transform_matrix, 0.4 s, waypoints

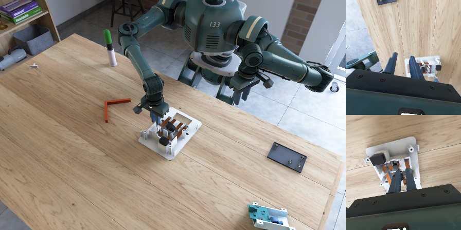R 510 26 121, -3 -1 -100, 0 -100 1, 13. L 331 310 266, 0 0 -100, 94 -35 0, 31. Base. Camera 1104 528 1027, -55 -38 -75, -57 82 0
right matrix: 1.000 -0.004 -0.027 0.510 -0.004 -1.000 -0.013 0.026 -0.027 0.014 -1.000 0.121; gripper: 0.013
left matrix: 0.350 0.937 -0.001 0.331 0.937 -0.350 0.000 0.310 0.000 -0.001 -1.000 0.266; gripper: 0.031
base: 0.000 0.000 0.000

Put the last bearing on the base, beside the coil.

right matrix: 1.000 -0.004 -0.027 0.510 -0.004 -1.000 -0.013 0.026 -0.027 0.013 -1.000 0.121
left matrix: 0.350 0.937 -0.001 0.331 0.937 -0.350 0.001 0.310 0.000 -0.001 -1.000 0.267
base: 0.000 -0.031 0.000
